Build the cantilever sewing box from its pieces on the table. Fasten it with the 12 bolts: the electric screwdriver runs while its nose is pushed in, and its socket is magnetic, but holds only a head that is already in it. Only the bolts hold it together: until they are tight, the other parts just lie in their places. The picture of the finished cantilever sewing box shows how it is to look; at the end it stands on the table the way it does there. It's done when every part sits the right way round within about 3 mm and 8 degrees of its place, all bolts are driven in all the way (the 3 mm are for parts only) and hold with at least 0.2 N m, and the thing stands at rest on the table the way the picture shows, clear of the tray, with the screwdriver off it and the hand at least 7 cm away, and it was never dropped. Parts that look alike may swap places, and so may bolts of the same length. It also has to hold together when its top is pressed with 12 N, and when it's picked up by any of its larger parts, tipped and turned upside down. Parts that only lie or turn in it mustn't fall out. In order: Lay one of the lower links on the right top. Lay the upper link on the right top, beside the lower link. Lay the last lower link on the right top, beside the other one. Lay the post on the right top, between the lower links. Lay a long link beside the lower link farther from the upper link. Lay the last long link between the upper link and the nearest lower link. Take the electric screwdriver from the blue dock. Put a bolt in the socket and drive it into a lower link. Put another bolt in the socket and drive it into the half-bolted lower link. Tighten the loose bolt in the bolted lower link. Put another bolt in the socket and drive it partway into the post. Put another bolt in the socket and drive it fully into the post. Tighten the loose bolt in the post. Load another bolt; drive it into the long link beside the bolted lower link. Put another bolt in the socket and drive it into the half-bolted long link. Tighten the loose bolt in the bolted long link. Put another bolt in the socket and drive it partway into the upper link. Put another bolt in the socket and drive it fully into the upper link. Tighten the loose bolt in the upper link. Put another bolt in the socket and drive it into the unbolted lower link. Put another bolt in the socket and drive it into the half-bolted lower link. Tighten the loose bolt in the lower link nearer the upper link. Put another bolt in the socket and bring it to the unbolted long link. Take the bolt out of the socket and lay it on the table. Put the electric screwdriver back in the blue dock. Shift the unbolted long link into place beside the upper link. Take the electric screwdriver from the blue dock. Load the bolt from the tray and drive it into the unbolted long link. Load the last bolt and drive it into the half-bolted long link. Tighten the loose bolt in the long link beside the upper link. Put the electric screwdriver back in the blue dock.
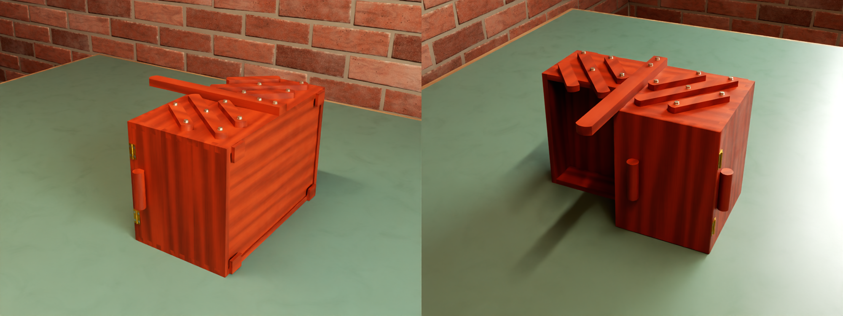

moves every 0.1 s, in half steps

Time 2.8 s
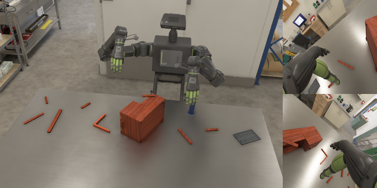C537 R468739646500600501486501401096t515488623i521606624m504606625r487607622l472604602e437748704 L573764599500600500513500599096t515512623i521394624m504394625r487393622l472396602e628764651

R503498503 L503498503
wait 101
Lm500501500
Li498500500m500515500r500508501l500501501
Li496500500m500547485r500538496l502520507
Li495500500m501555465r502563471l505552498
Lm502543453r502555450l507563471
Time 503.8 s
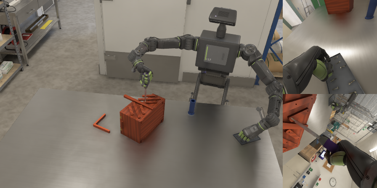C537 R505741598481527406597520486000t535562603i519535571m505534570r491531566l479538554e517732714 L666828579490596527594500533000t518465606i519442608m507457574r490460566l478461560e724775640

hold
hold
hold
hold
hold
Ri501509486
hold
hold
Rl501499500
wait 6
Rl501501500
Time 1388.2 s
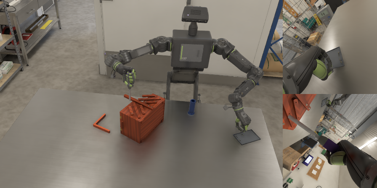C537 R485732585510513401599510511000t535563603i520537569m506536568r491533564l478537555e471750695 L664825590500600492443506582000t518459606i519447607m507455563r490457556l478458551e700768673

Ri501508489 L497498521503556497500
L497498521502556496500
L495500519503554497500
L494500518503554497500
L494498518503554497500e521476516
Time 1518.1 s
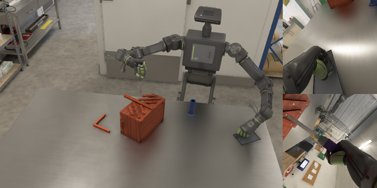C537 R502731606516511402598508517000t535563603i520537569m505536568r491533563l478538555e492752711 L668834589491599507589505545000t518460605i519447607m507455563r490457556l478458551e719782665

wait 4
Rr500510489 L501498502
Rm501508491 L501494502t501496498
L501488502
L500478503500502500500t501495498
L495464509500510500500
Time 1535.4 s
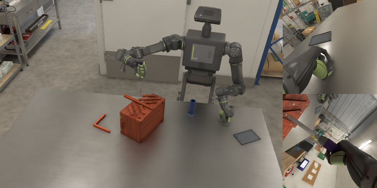C537 R502731606516511402598508517000t535563603i520537569m506536568r491533564l478538555e492752710 L644835618480596478437505578000t518459605i521447607m507455563r490457556l478458551e689818699

R510496500 L501500502
R523496497 L501496502
R542498491502498499500 L501490502
R559500487500496497500 L503482500i500511493
R577500483502494496500 L502468499500502503500
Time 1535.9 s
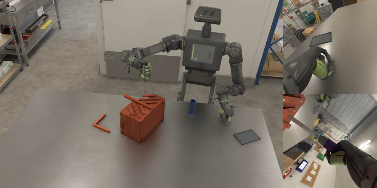C537 R511731603518511402598507519000t535563603i520537569m506536568r491533564l478538555e493753709 L644833619480596479437504578000t518459605i521447607m507455563r490457556l478458551e689818698

R590500480 L497452497498510507500
R594500479502496496500r499510488 L492450494497520513500
R594500479502494496500m500508490 L490462490497530518500t503489493i501511492
R592500479500494497500i500507488 L489474486499536521500
R594498479500494497500 L487480485498538523500
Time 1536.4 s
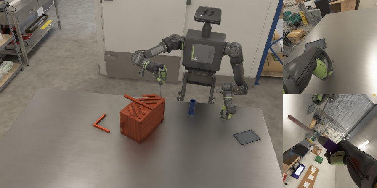C537 R536732596523511403597503523000t535563603i520537569m506536568r491532563l478538555e496756703 L640823616462591484458498591000t519459606i519447607m507455563r490457556l478458551e694816695

R596500478502494496500 L486480483496538524500i502510493e544482490
R593498480502494496500 L486482483498536523500
R593500480502494496500 L486482483498536523500
R591500482502496496500t499503498i501507489 L484484484496536524500t501489493
R593500480500496497500r499510489 L483484483498536525500
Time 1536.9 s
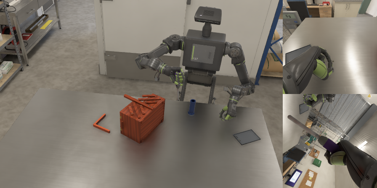C537 R562733590528511405596499528000t535563603i519537569m506536568r491532563l478538555e504756693 L634818612441580500492494600000t520459606i521447607m507455563r490457556l478458551e703811692

R591498482500494497500t499504498 L482482481499536527500
R590498480502494496500t499502499m499508491 L481482480499532530500
R592500479502494496500 L479484478498530533500i501511492
R592500479501496494500i502507489 L475484476500524534500
R590500480501496494500m500508491 L472484476502518537500
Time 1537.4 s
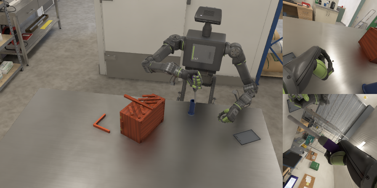C537 R587734583533510406594495533000t535563603i520537569m505536568r491532563l478538555e515756681 L628813606422560518521497598000t519459606i519447607m507455563r490457556l478458551e706808685

R590502483502494496500 L470486476505510540500i502510493
R587506483500494497500 L470490476508502540500
R577526486501492494500 L469492479510494541500
R562552490502490493500 L471494480512488539500
R535572495502490490500 L470496483513486538500
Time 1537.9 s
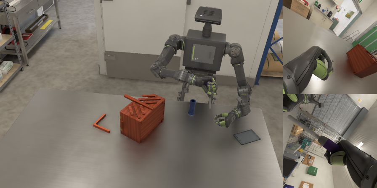C537 R608742578541509409591490540000t535563603i520537569m505536568r491532563l478538555e530760673 L619810599405526520519496598000t519459606i519447607m507455563r490457556l478458551e694812684

R514584501502488490500 L469494481513484538500
R503574503502490493500i501508489 L470490483512486534500
R501546504 L474486488510490525500
R504524505m501508491 L484482493506494516500
R504512505 L492482499
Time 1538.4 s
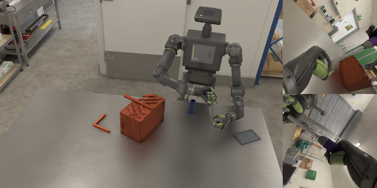C537 R609757578546508411588486545000t535563603i520537569m506536568r491532563l478538555e535772675 L613806595401500512512491599000t519459606i519447607m507455563r490457556l478458551e683816687

R501504504r500511489 L497486503
R500502503 L497490503
hold
Rm500508491
hold
Lt500490494
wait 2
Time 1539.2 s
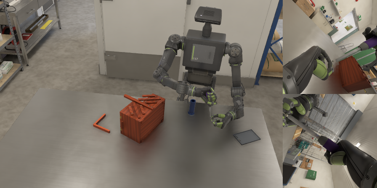C537 R610758578546508411588486544000t535563603i520537569m506536568r491533563l478538555e535773675 L612805595401501512512491599000t519459606i519447607m507455563r490457556l478458551e683816686

hold
Rr499510489
hold
hold
hold
Rm499508491
hold
hold
hold
hold
Rm500508491
hold
hold
hold
hold
hold
Rm501508491
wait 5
Rr499510489 Li503511492
Rm500508491
hold
hold
hold
hold
Lt499490494
hold
hold
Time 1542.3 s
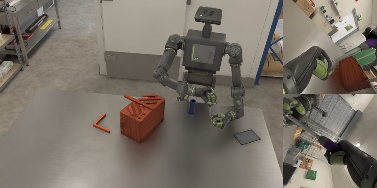C537 R610758578546508411588486544000t535563603i520537569m506536568r491533563l478538555e535773675 L612805595401501512512491599000t519459606i519447607m507455563r490457556l478458551e683816686

Rm499508491
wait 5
Rm500508491
hold
hold
Rm501508491 L500496503499500498500
Ri502508489 L495492504491502492500
L494488505487504490500
L495486504491502492500
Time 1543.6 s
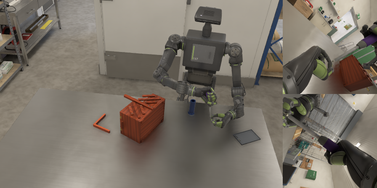C537 R610758578546508411588486544000t535563603i520537569m506536568r491533563l478538555e535773675 L612804596401506513513495599000t519459606i519447607m507455563r490457556l478458551e683816685

L498490501
L498492501
hold
L498494501
Rm500508491 L498494501
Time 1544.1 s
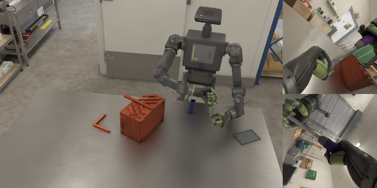C537 R610758578546508411588486544000t535563603i520537569m506536568r491533563l478538555e535773675 L612803595401507513513496599000t519459606i519447607m507455563r490457556l478458551e684815685

L497492503
L497492503
hold
Ri501508489
Rm499508491
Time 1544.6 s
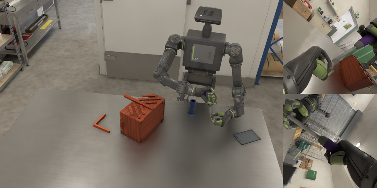C537 R610758578546508411588486544000t535563603i520537569m506536568r491533563l478538555e535773675 L611802595401507513513496599000t517459605i519447607m507455563r490457556l478458551e684815684

hold
hold
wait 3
Rm500508491
hold
hold
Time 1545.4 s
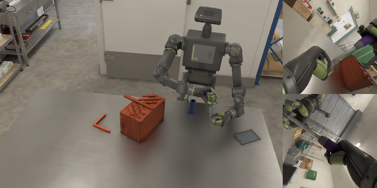C537 R610758578546509412588486544000t535563603i520537569m505536568r491533563l478538555e535773675 L611802595401507513513496599000t517459605i519447607m507455563r490457556l478458551e684815684

Rm501508491
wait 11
Rm500508491
hold
hold
Lt502490495
hold
hold
Li503511491
hold
Rm499508492
hold
hold
Rm500508491
hold
hold
hold
hold
hold
hold
hold
Rm501508491
hold
hold
hold
hold
hold
hold
hold
hold
L498494501t503491495
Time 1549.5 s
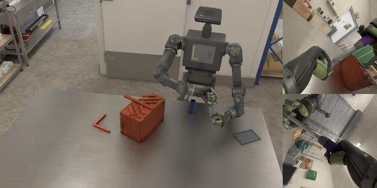C537 R610758578546509412588486544000t535563603i520537569m506536568r491533563l478538555e535773675 L611802595401507513513496599000t517459605i519447607m507455563r490457556l478458551e684815684

Rm500508490 L498492501
L497490503
Rr500511490 L497490503
L497490503
R500500503499500498500 L495488504
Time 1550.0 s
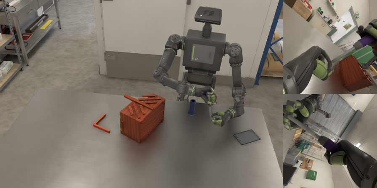C537 R610758578546509412588486545000t535563603i520537569m506536568r491533564l478538555e535772675 L611801595401507513513496599000t518459606i519447607m507455563r490457556l478458551e684815684

L495488504
Rr499510489 L497488503
L496488501
L496488501
Rm499508491
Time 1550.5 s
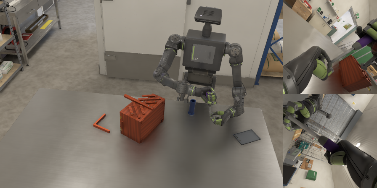C537 R609758578546509412588486545000t535563603i520537569m506536568r491533564l478538555e535772674 L610800595401507513513496599000t518459605i519447607m507455563r490457556l478458551e684815684

L497492503
hold
Lt502491496
hold
Rm500508490r499510488
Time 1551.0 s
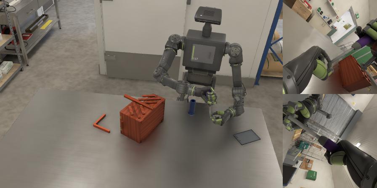C537 R609758578546509412588486545000t535563603i520537569m505536568r491533564l478538555e535772674 L610799596401507513513496599000t518459605i519447607m507455563r490457556l478458551e684815684

L500498503
Rm501508490 L500502503
L501506502
L501504502
L501502502
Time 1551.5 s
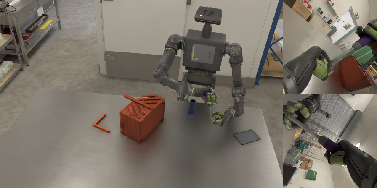C537 R610758578546509412588486545000t535563603i520537569m506536568r491533563l478538555e536773675 L611801595401507513513496599000t518459605i519447607m507455563r490457556l478458551e684815684

L501502502
hold
Ri501507489
hold
hold
Rr500510489
Rm500508491
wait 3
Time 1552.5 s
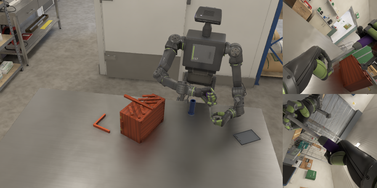C537 R610759578546508412588486545000t535563603i520537569m506536568r491533564l478538555e536773675 L611801595401507513513496599000t518459605i519447607m507455563r490457556l478458551e684815684

hold
hold
Lt502491496
hold
hold
Rr499510488
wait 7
Li503512491
hold
hold
hold
hold
Rm499508491
hold
hold
hold
Rm500508491r499510489
Ri502507489
hold
hold
hold
hold
hold
Rm501508491
hold
Ri501507489
hold
hold
hold
Rm500508491
L500500503i503512490
hold
hold
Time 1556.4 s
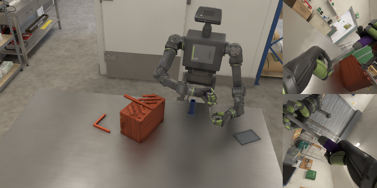C537 R610759578546508412588486545000t535563603i520537569m506536568r491533564l478538555e536773675 L611801595401507513513496599000t519459606i519447607m507455563r490457556l478458551e684815684

hold
Rm499508491
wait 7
Rm500508490
Ri501507489
hold
Rm501508491
Lt500491496
hold
hold
hold
hold
hold
hold
Rm500508491
hold
hold
hold
hold
Rm499508491
hold
hold
hold
hold
hold
hold
Rm500508490
L500496503
Lt499493497i502509493
Lt500498499i501503498
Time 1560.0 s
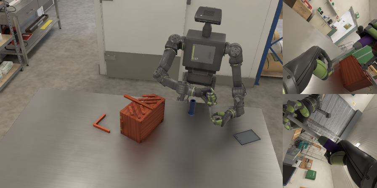C537 R610758578546508412588485545000t535563603i520537569m505536568r491533564l478538555e536773675 L611801595401507513513496599000t519459606i519447607m507455563r490457556l478458551e684815684

Rm501508491 Lt500501500i500499500
Lt500504500i499497500
Li499496500
Li499497500
Li500498500m500501504r500501504l500501503
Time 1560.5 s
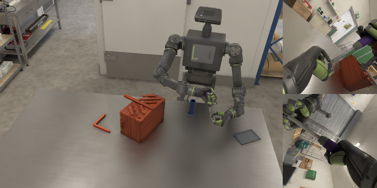C537 R610758578546508411588486545000t535563603i520537569m506536568r491533563l478538555e536773675 L611801595401507513513496599000t519463606i519443607m507455563r490457556l478458551e684815684

Lt499501500m500501506
Li500499501r500502507l501502506
Lt499501501m499500506
Rm500508491 Lm499500506r500499503l500500503
Lm500500502r500500502l500500502
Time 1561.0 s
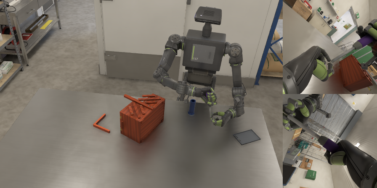C537 R610758578546508412588486545000t535563603i520537569m506536568r491533563l478538555e536773675 L611801595401507513513496599000t518464606i519442608m506456571r490459563l479461557e684815684

Lm500500502r500500502l500500502
L501496502m500500502
L506496501m500500502
L511496501r500501501
R498494504 L516498500
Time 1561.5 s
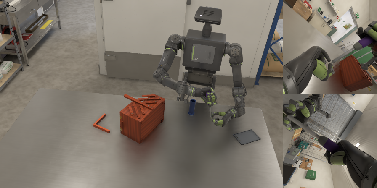C537 R610758578546508412588486545000t535563603i520537569m506536568r491533563l478538555e536773675 L612801595401507513513496599000t518464607i519442608m506456574r490459565l479461559e685815684

R499480506501502504500 L523502499
R499462506499506508500m499508491 L529508497499502498500
R502440506499510514500 L536510493495512491500
R504422507497512518500 L538508487490520485500
R499404508495516522500 L540506480488526479500
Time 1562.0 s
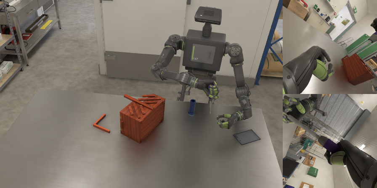C537 R610747579539510409592495539000t535563603i520537569m505536568r491533563l478538555e531762673 L621804593403514520521499598000t518464607i519442608m506456574r490460566l479461559e689812680

R489402509496518524500 L539506478487530475500
R455422506498518517500 L537506479484530472500
R420450504500516510500m500508491 L537506479484530472500
R398480499501514504500 L535506479484532472500
R397494497501512502500m501508491 L535504479483532473500
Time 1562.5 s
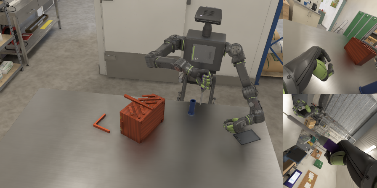C537 R592731579522513403597509523000t535563603i520537569m505536568r491533563l478538555e519743677 L633808587421543544551504586000t518464607i519442608m506456574r490460566l479461559e694799662

R398500496501510502500 L535506479481530474500
R398498496500510500500 L536508481481528474500
R395500499500512500500 L533508483478528474500
R395500499500512500500 L533506483476528474500
R394498497500512500500 L533506483474528475500
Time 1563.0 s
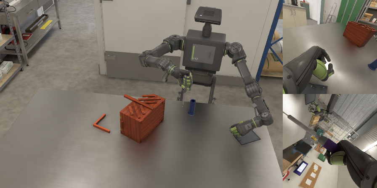C537 R564732577512512401599509513000t535563603i520537569m506536568r491533563l478538555e509746685 L643811582447568551573505569000t518464607i519442608m506456574r490460566l479461559e691783648

R395500496501512502500 L531508485474526478500
R397498497501510502500 L527510486472526479500
R397498497502510499500 L527510486469524479500
R395500496502512499500 L528508487468524480500
R398500496500512500500 L528510490469524481500
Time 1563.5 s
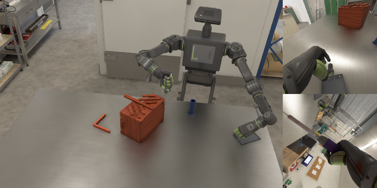C537 R535732576501512401600509503000t535563603i520537569m506536568r491533563l478538555e504748691 L652816576473588539587506548000t518464607i519442608m506456574r490460566l479461559e688772641

R395500496501512502500 L528512490469524481500
R398500496501512502500 L528514490468524483500
R401496496500512500500 L528514490468524483500
R404500497500512500500 L529520491469522481500
R431508498i501507488 L521530493476518486500
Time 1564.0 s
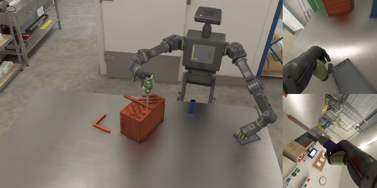C537 R509733574492512401599509493000t535563603i520537569m506536568r491533563l478538555e503746692 L660820572493598517596502528000t518464607i519442608m506456574r490460566l479461559e690772642

R462516501502504499500m500508490 L513538497485512491500
R486516501 L506534501
R497512503501502502500 L503522503
L501510504
hold
